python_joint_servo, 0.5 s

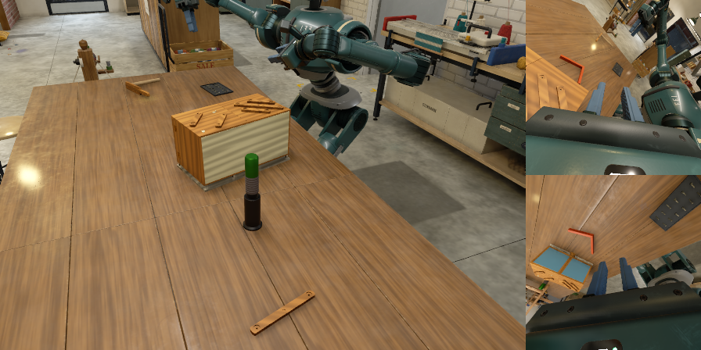R joints 132 62 -103 96 -49 97 87, 411 -264 1060, 0 39 -92, -73 -63 -27, 23. L joints 97 78 -79 97 -21 78 -36, 409 252 1069, 0 -94 -34, -87 -17 47, 30. Torso joints 255. Base. Camera 1127 1151 1373, -51 -68 -53, -80 60 0
right.servo_j([2.297, 1.075, -1.803, 1.672, -0.860, 1.692, 1.521])
right.gripper.move(0.023)
left.servo_j([1.697, 1.353, -1.371, 1.687, -0.375, 1.368, -0.625])
left.gripper.move(0.030)
torso.move(0.255)
base.move(0.000, 0.000, 0.000)

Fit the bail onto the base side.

right.servo_j([2.297, 1.073, -1.803, 1.671, -0.860, 1.691, 1.522])
left.servo_j([1.695, 1.354, -1.372, 1.686, -0.373, 1.369, -0.629])
base.move(-0.018, -0.067, 0.000)
